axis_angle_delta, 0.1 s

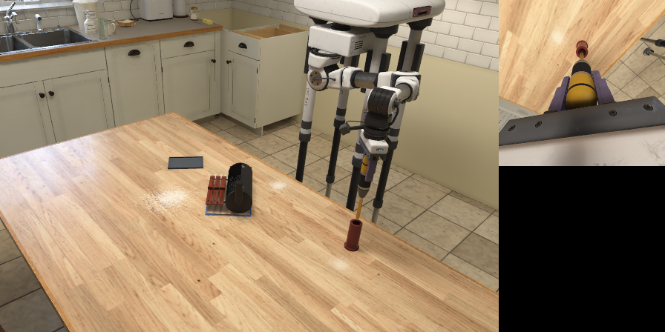R 598 468 278, 0 0 -100, -65 -76 -1, 36. Base. Camera 1571 998 891, -60 -63 -50, -74 67 4

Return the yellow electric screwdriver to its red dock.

position: 0.0 0.0 -2.3; gripper: 0.0
base: 0.0 0.0 0.0
